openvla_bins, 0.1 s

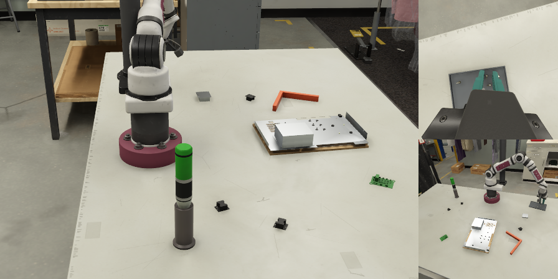R -236 -217 1920, -42 74 52, 28 -44 85, 18. Camera 1496, 2 -88 -47

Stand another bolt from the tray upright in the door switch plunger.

128 128 128 128 128 128 58
